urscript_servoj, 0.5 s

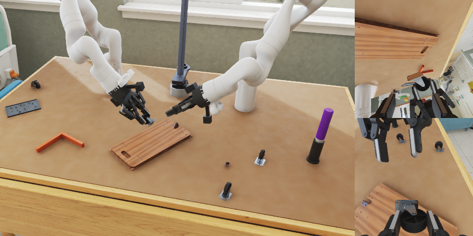R joints -14 38 -40 105 -26 34 87, 482 -38 177, 0 64 -77, 99 -8 -7, 38. L joints -31 42 -47 111 -42 39 -44, 466 79 208, 0 -81 -59, 95 -18 26, 54. Camera 1430 303 868, -80 -18 -57, -22 98 0
servoj([-0.2400, 0.6660, -0.6958, 1.8289, -0.4525, 0.5977, 1.5221]) # right
rq_move(142) # right
servoj([-0.5455, 0.7259, -0.8235, 1.9420, -0.7275, 0.6753, -0.7719]) # left
rq_move(92) # left

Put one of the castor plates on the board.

servoj([0.1079, 0.5702, -0.2973, 1.7380, -0.2161, 0.7548, 0.9958]) # right
rq_move(180) # right
servoj([-0.6049, 0.7544, -0.9419, 1.9260, -0.5993, 0.6413, -0.4323]) # left
